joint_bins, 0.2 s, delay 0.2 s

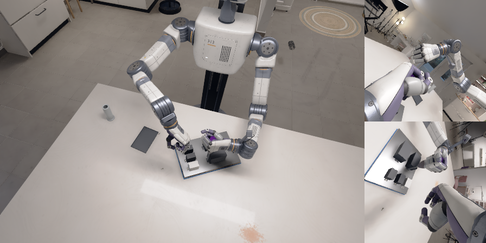R joints 77 21 -62 73 79 -75 -67, 675 -50 980, 49 -12 -86, -19 95 -24, 3, tips 18 33 106, 18 60 108, 6 43 74, -10 40 66, -21 39 59. L joints 29 12 -10 83 106 -72 12, 548 31 992, -48 -87 0, -86 48 -16, 0, tips 36 -65 102, 20 -36 70, 6 -35 70, -9 -29 68, -21 -28 67. Torso joints 651. Base. Camera 1045 81 1784, -54 -16 -83, -30 95 2

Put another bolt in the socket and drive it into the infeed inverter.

128 128 128 128 128 128 128 10 128 128 128 128 128 128 128 128 128 128 128 128 128 128 128 128 128 128 127 128 128 128 0 128 128 128 128 128 128 128 128 128 128 128 128 128 128 128 128 128 128 128
